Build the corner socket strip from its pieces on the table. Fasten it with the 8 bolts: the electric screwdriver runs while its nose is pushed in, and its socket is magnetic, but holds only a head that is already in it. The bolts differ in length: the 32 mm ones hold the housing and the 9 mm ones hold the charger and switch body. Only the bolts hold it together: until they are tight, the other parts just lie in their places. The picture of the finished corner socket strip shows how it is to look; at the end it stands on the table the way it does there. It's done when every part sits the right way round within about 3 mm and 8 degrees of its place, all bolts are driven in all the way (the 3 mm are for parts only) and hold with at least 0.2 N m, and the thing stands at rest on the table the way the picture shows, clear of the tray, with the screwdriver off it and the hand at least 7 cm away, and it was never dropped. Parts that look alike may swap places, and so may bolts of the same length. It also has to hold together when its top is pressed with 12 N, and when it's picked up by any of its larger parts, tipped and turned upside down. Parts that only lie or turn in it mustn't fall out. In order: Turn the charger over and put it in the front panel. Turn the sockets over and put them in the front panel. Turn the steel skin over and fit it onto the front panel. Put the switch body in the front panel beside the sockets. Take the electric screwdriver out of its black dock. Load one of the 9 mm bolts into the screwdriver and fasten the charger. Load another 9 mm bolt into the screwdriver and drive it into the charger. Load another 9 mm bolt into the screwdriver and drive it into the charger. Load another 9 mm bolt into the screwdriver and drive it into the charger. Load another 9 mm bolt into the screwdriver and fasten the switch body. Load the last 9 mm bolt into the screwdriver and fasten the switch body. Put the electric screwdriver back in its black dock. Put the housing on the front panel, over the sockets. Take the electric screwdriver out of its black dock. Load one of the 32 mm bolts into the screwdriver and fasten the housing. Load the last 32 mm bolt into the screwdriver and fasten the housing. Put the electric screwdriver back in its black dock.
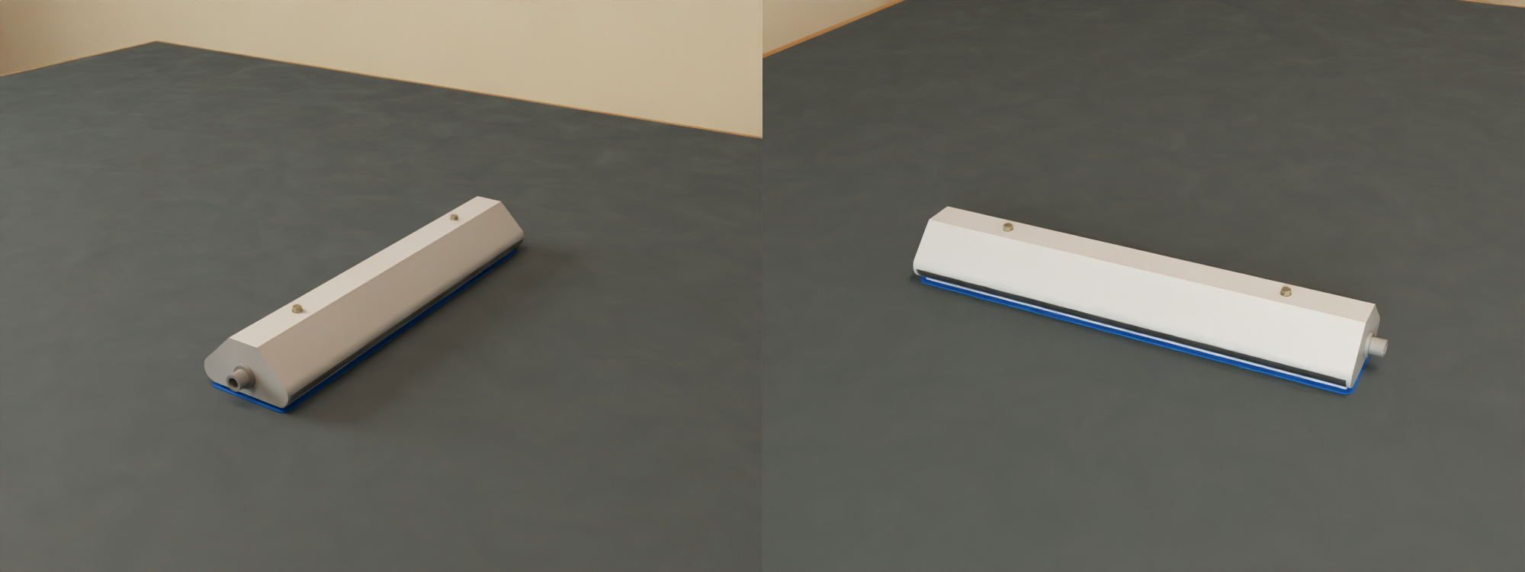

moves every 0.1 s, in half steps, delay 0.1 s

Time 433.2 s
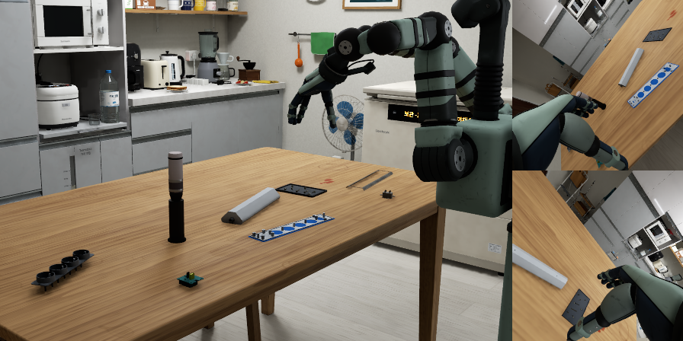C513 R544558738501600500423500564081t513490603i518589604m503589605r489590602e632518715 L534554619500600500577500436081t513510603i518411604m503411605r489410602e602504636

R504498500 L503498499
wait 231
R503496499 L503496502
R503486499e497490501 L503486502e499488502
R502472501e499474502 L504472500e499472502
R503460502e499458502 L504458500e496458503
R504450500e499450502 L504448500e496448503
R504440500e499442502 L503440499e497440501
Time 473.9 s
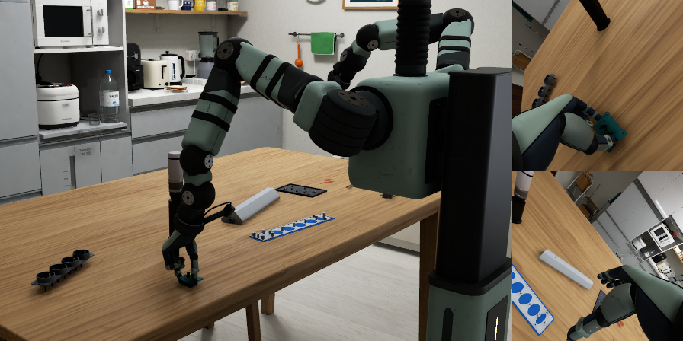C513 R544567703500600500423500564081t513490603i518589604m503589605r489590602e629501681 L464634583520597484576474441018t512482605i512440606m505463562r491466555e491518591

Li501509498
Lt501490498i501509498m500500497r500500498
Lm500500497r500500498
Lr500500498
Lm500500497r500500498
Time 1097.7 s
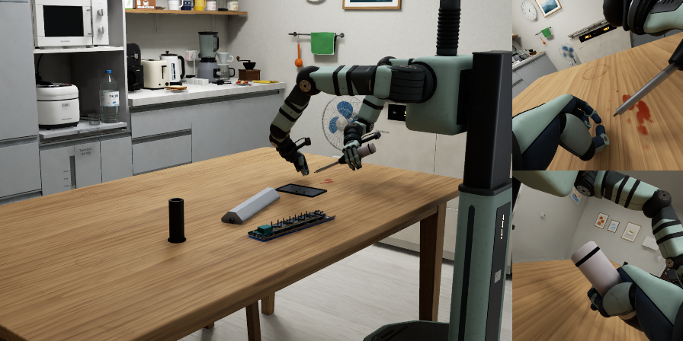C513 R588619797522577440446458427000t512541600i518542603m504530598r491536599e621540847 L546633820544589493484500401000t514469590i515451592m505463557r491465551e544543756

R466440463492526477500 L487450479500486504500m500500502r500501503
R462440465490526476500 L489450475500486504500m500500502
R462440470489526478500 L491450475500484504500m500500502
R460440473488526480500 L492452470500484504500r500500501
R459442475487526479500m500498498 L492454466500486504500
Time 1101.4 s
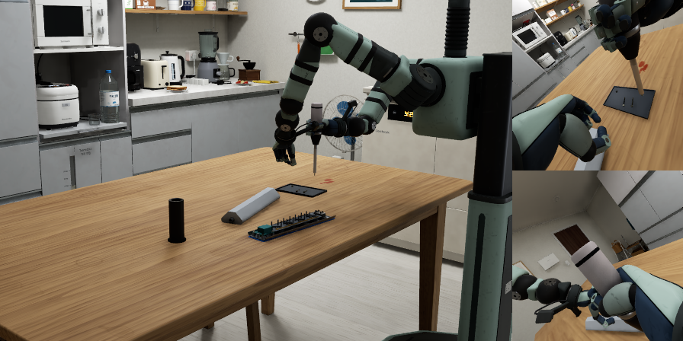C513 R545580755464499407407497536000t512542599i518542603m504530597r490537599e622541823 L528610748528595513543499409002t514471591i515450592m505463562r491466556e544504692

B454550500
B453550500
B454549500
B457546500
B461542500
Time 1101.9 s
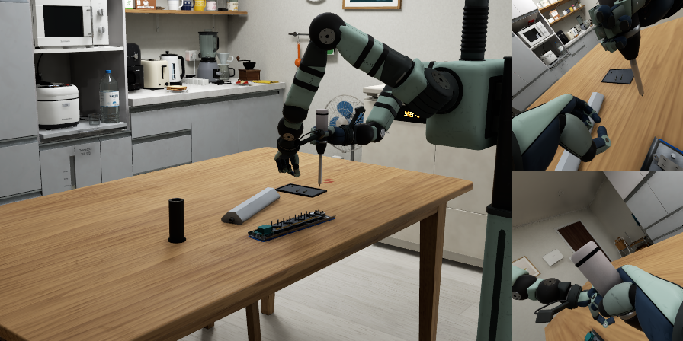C513 R546580719464499407407497536000t512542599i518542603m504530597r490537599e623541787 L529610712528595513542499409002t514471591i515450592m505463562r491466556e545504656

B466537500
B471531500
R503498504 B478524500
B485516500
Rt510522487 B493508500
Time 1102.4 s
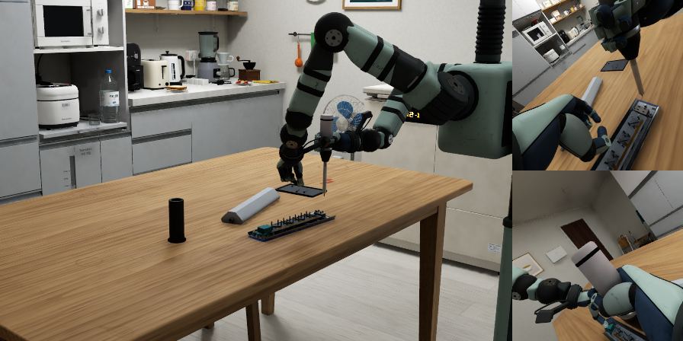C513 R546580694464499407407497536000t512542599i518542603m504530597r490537599e624542762 L530610686528595513542499409002t514471591i515450592m505463562r491466556e546504631

hold
hold
hold
hold
hold
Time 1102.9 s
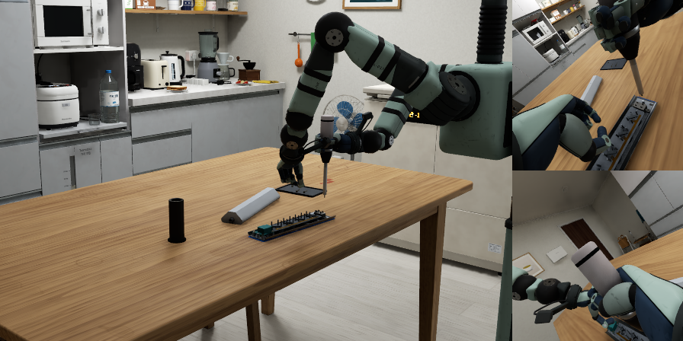C513 R546581693464498407407497536000t512542599i518542603m504530597r490537599e624542760 L530610685528595512542499409002t514471591i515450592m505463562r491466556e546504629

hold
hold
hold
hold
hold
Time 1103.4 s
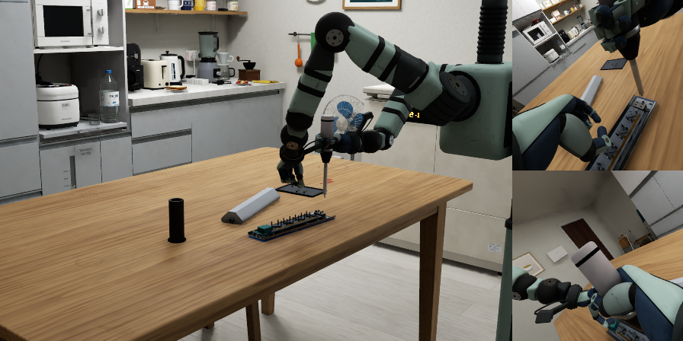C513 R546580692464499407407497536000t512542599i518542603m504530597r490537599e624541759 L530610684529595513542499409002t514471591i515450592m505463562r491466556e546504628

hold
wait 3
R505504498r500499500 L503504499
R506516497 L504518500
R506528497 L503530499
R505538498m500499500 L501538498502500501500
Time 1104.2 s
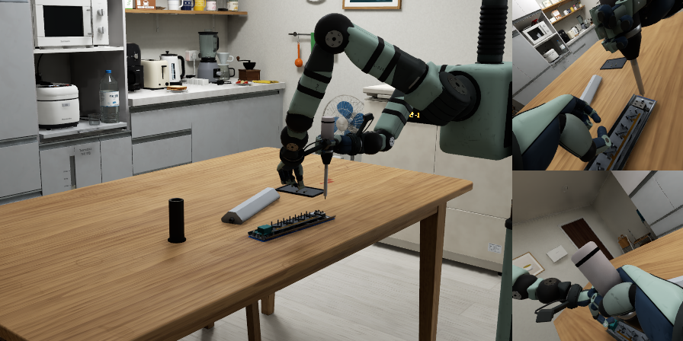C513 R547582691464499407407497536000t512542599i518542603m504530597r490537599e624543759 L530612684528595513542499409002t514471591i515450592m505463562r491466556e545506629

R507538499 L501536498
R507532499 L504528497
R505518498 L505516498
R504506500 L504506500
Rm500498499r501498499
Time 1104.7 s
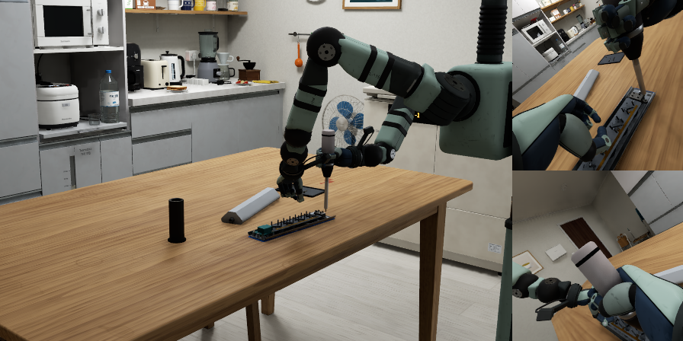C513 R547591691464499407407497536000t512542599i518542603m504530598r490537599e623551758 L530620684528595513542500409002t514471591i515450592m505463562r491466556e542513630

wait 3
Rr500498498
hold
Rr500499499
Rr500500501
Rm500498498r500501501
hold
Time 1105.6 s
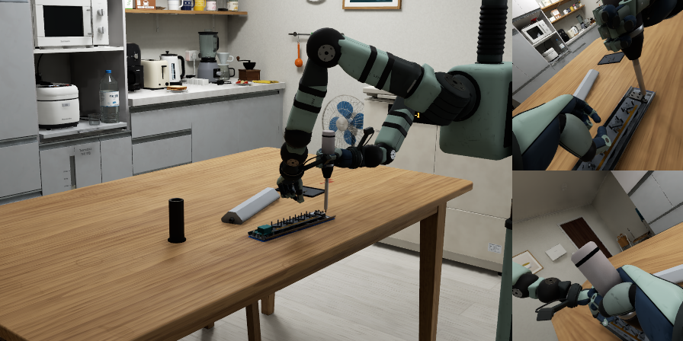C513 R547591691464499407407497536000t512542599i518542603m504530598r491537598e623551758 L530620684528595513542500409002t514471591i515450592m505463562r491466556e542513630

Rr500498499
Rm500499499
hold
hold
Rr500499500
hold
hold
hold
Rr501498499
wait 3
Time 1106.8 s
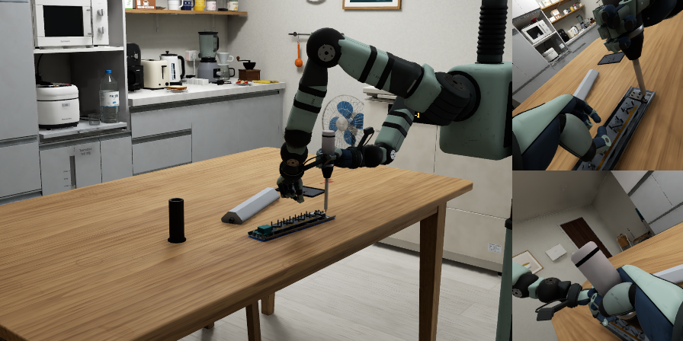C513 R547591691464499407407497536000t512542599i518542602m504530597r490537599e623551758 L530620684528595513542500409002t514471591i515450592m505463562r491466556e542513630

Rr500498499
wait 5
Rm500499500
hold
hold
hold
Rm500498499
hold
hold
hold
hold
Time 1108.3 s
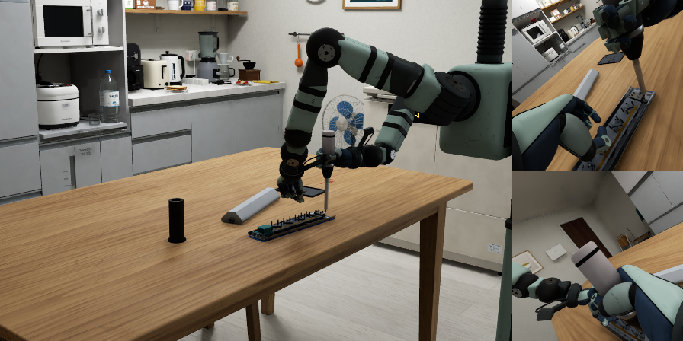C513 R547591691464499407407497536000t512542599i518542602m504530598r490537599e623551758 L530620684528595513542500409002t514471591i515450592m505463562r491466556e542513630

hold
hold
hold
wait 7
R503498499
R504500497
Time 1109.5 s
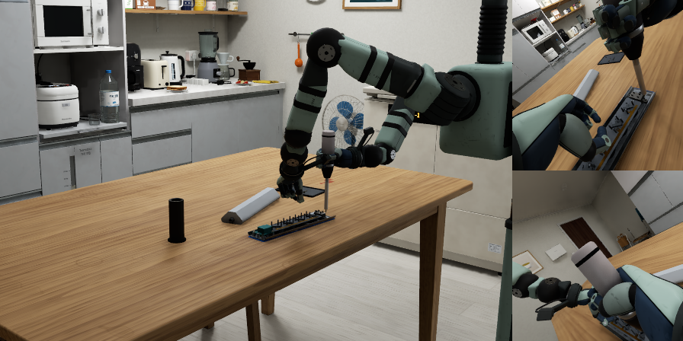C513 R547591691464499407407497536000t512542599i518542602m504530598r490537599e623551758 L530620684528595513542500409002t514471591i515450592m505463562r491466556e542513630

R504502497
R504504497
R504506497
R504508500
R504508500
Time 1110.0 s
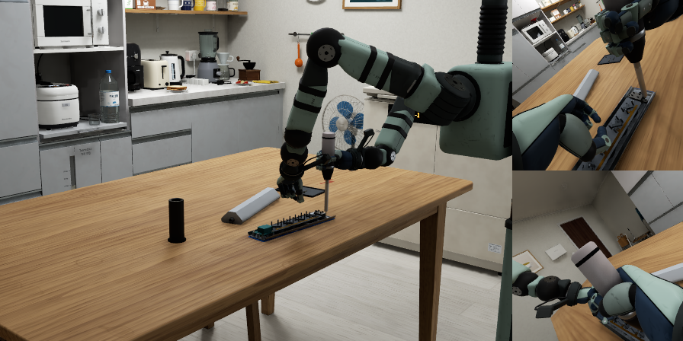C513 R547593691464499407407497536000t512542599i518542602m504530598r490537599e623552757 L530620684528595513542500409002t514471591i515450592m505463562r491466556e542513630

R504508500
R503508499
R502508501m500498498
R502506501
R504504500
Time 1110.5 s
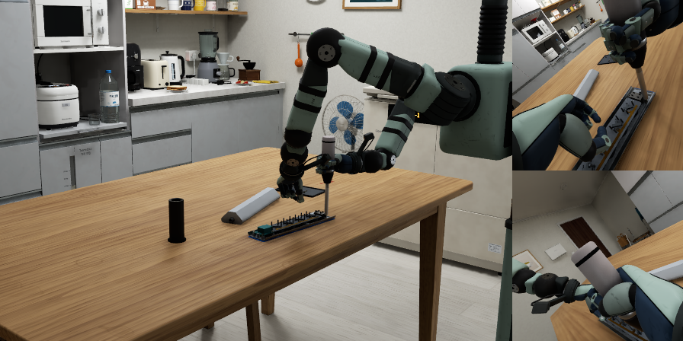C513 R547595691464498407407497536000t512542599i518542602m504530598r490537599e623555757 L530620684528595513542500409002t514471591i515450592m505463562r491466556e542513630

hold
Rm500499499
R502502501
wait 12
Rm500499500
hold
hold
Rm500498499
hold
hold
hold
hold
hold
hold
R504498500
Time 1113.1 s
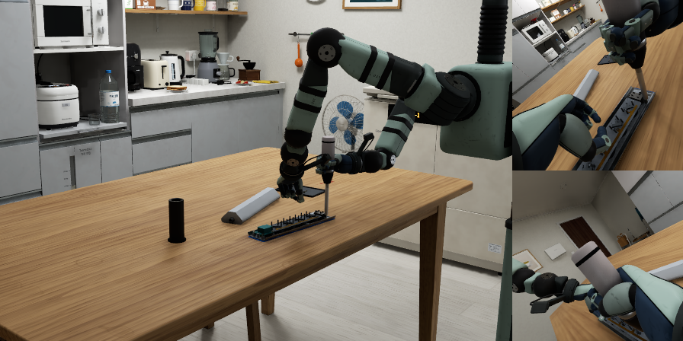C513 R547595691464499407407497536000t512542599i518542602m504530598r490536599e623554757 L530620684528595513542500409002t514471591i515450592m505463562r491466556e542513630

R503496499
R502496501
R499496502
hold
hold
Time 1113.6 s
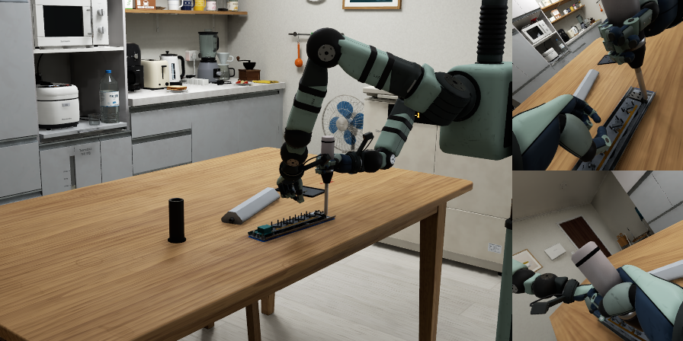C513 R547595691464499407407497536000t512542599i518542602m504530598r490536599e623554757 L530620684528595513542500409002t514471591i515450592m505463562r491466556e542513630

hold
R504500500
hold
R503502499
R503500499
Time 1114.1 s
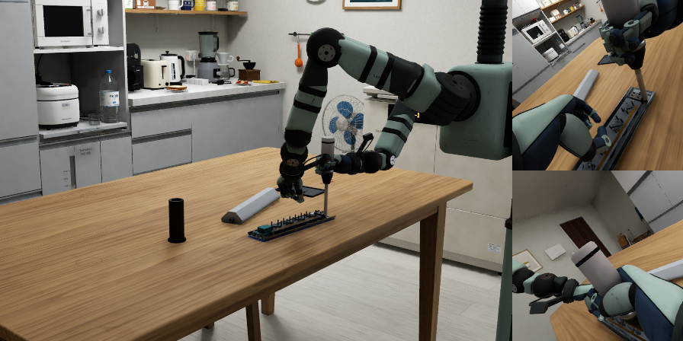C513 R547596691464499407407497536000t512542599i518542602m504530598r490536599e623555757 L530620684528595513542500409002t514471591i515450592m505463562r491466556e542513630

R503500499
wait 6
R504498500
R504500500
hold
R503500499
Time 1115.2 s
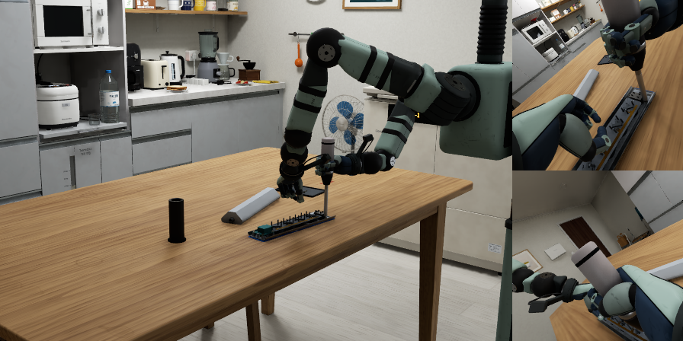C513 R547596691464499407407497536000t512542599i518542602m504530598r490536599e623556756 L530620684528595513542500409002t514471591i515450592m505463562r491466556e542513630

hold
hold
hold
hold
hold
hold
hold
hold
Rm500498498
hold
hold
hold
hold
Rm500499499
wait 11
R503502502
R503504502
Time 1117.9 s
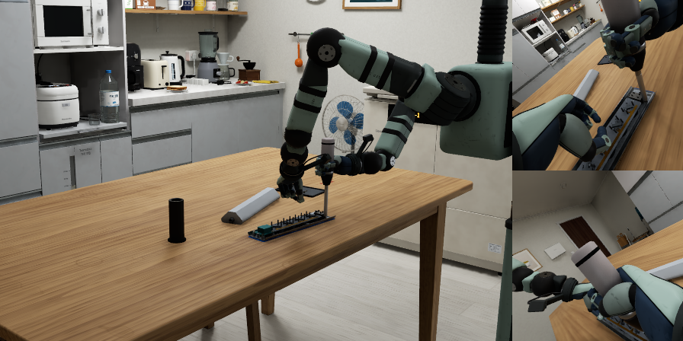C513 R547597691464499407407497536000t512542599i518542602m504530597r490536599e623555756 L530620684528595513542500409002t514471591i515450592m505463562r491466556e542513630

Rm500499500
R503504499
hold
R503504499m500498499
hold
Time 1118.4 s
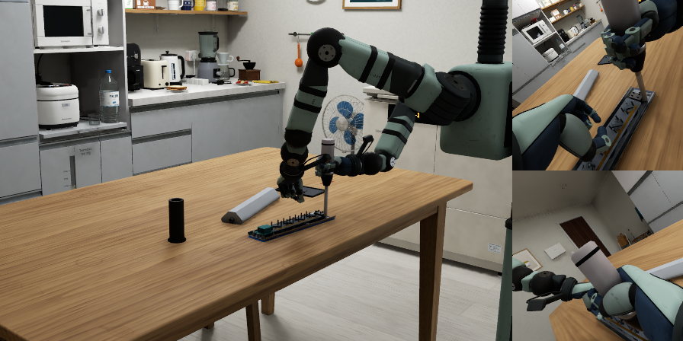C513 R547597691464499407407497536000t512542599i518542602m504530598r490536599e623556756 L530620684528595513542500409002t514471591i515450592m505463562r491466556e542513630

hold
R504506500
hold
hold
hold
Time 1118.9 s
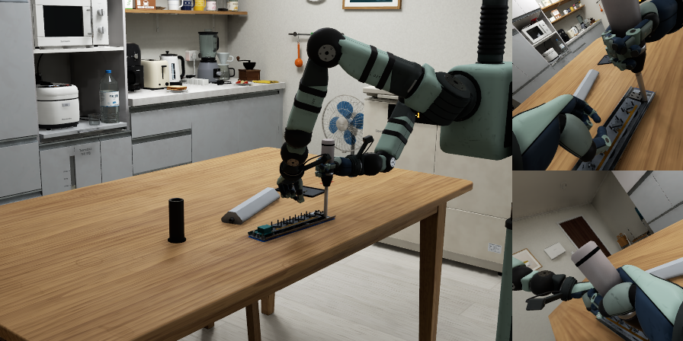C513 R547598691464499407407497536000t512542599i518542602m504530598r490536599e623556756 L530620684528595513542500409002t514471591i515450592m505463562r491466556e542513630

R502504501
hold
R503506499
hold
hold
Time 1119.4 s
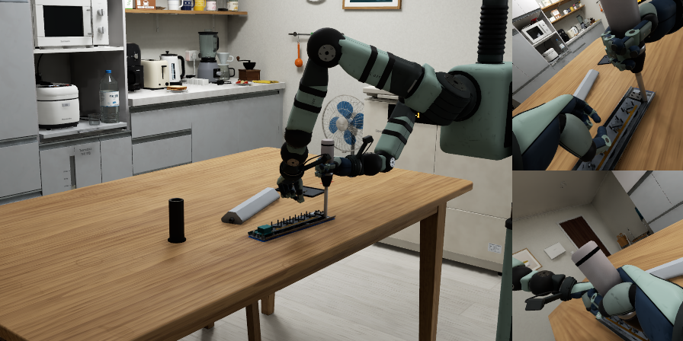C513 R547598691464500407407497536000t512542599i518542602m504530598r490536599e623556756 L530620684528595513542500409002t514471591i515450592m505463562r491466556e542513630

hold
hold
R504506500
hold
hold
